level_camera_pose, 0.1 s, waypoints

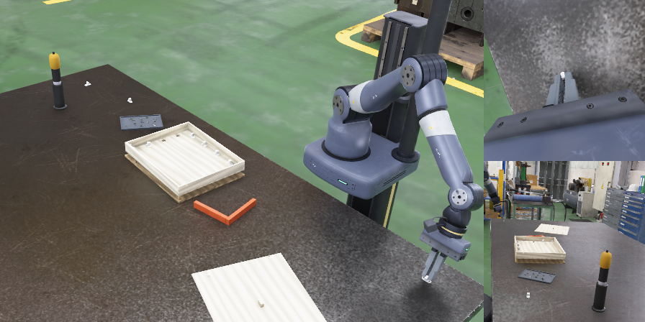R 540 1037 1133, -27 93 -25, -68 0 73, 6. Base. Camera 1062, 3 54 84, 100 -5 0
R635759533473593475432500573006 B500500500

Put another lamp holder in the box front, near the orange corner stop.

R635760533473593475432500573004
